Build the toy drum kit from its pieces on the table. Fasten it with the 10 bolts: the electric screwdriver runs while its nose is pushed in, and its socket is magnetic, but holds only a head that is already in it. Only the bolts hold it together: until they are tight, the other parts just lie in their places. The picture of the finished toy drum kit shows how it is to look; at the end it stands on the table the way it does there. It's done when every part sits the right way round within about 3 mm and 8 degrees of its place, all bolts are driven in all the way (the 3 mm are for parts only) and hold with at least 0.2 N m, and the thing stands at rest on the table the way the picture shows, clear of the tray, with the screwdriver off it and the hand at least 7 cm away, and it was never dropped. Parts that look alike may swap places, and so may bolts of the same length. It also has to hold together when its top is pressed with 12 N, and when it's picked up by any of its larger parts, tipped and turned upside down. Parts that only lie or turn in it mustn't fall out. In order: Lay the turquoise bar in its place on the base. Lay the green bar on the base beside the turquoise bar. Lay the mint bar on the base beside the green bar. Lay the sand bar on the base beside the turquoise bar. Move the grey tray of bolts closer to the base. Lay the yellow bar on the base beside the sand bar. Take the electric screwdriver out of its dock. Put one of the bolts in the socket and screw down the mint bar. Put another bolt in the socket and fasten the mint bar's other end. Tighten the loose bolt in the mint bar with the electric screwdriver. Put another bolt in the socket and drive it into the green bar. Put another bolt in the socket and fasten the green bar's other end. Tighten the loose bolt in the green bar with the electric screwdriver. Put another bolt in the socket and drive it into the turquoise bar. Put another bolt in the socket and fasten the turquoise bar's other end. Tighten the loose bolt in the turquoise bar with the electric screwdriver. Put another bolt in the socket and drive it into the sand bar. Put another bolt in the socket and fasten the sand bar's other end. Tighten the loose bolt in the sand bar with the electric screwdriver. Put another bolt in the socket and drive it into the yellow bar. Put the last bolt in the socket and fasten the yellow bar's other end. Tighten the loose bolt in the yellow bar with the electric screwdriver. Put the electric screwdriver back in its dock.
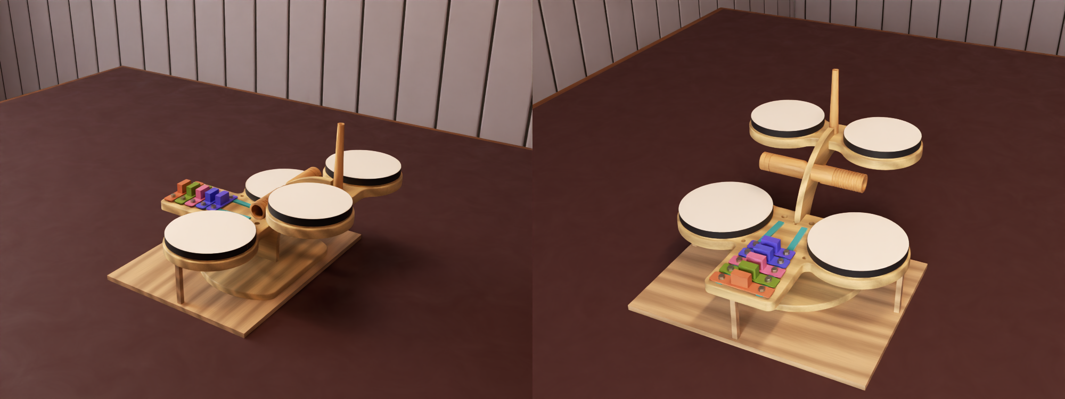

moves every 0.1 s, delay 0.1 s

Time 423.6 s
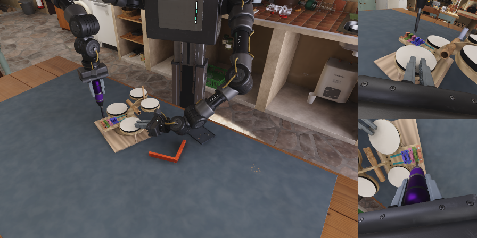C538 R412650483500600500419500442035e376549521 L451682473408523533534500594010e562625475

R501504500
R500502501
R500502500
hold
R500501500
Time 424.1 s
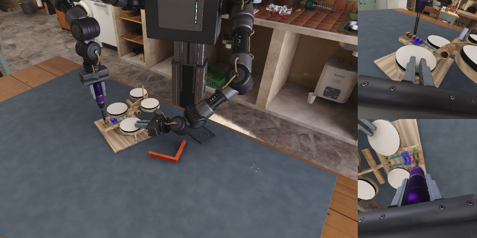C538 R412652483500600500419500442035e376550521 L451682473408523533534500594010e562625475

R500500500
hold
hold
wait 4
R500499499
hold
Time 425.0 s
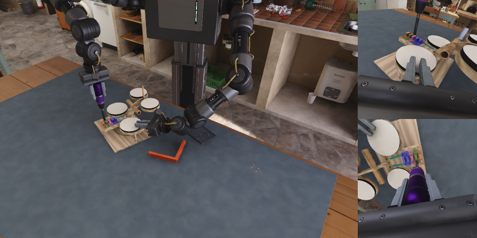C538 R412652483500600500419500442035e376550521 L451682473408523533534500594010e562625475

R500500500
R500501500
R500501500
R500501500
hold
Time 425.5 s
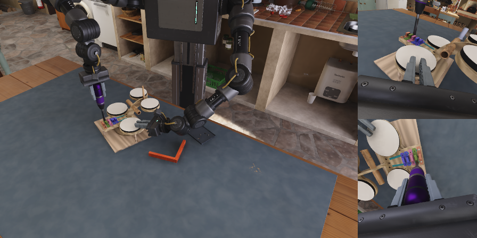C538 R412653483500600500419500442035e376551521 L451682473408523533534500594010e562625475

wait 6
R500500500
R500502500
R500503500
R500504500
R500504500
hold
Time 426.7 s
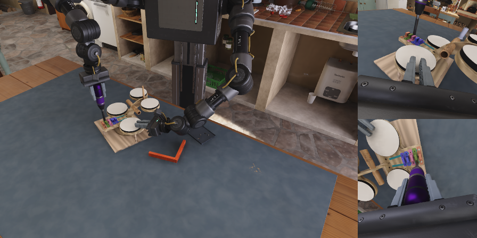C538 R412654483500600500419500442035e376551520 L451682473408523533534500594010e562625475

hold
hold
hold
hold
hold
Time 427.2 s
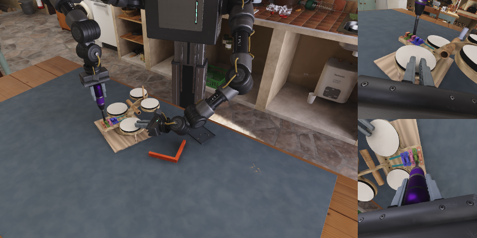C538 R412654483500600500419500442035e376551520 L451682473408523533534500594010e562625475

hold
hold
hold
hold
hold
